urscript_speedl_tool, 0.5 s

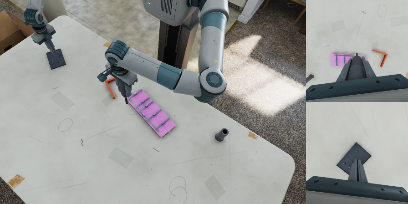R -608 1003 892, 0 100 -2, 52 1 85, 2. L -107 798 479, 0 100 1, -80 0 61, 37. Base. Camera 1056, 3 88 47, 100 -3 0

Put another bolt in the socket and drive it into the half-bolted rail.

speedl(in_tool([-0.202, -0.044, -0.017, 0.18, -0.40, -1.02]), a=5) # right
rq_move(255) # right
speedl(in_tool([0.001, 0.000, 0.001, 0.00, 0.00, 0.00]), a=5) # left
rq_move(254) # left
set_base([0.000, 0.000, 0.000])
